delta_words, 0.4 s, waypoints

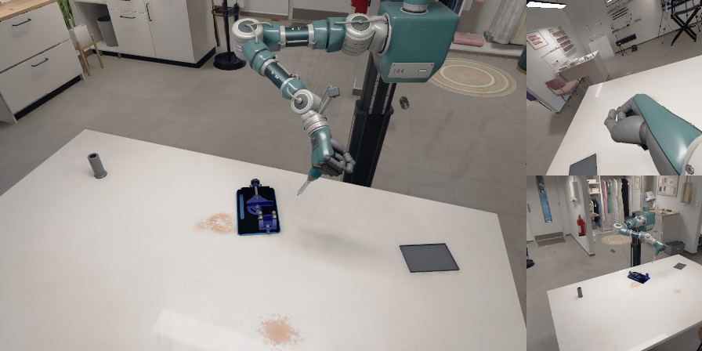R 226 576 658, 77 54 -35, -47 9 -88, 0, tips 34 65 102, 21 42 64, 5 37 68, -9 30 67, -20 28 67. Base. Camera 886, 0 66 75, 100 0 0

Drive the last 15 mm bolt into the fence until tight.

R left 139 down 3 away 83 tipnear 12 ccw 5 tipright 12t500501499i500499500m499505488r499513483l498511481 B500500500
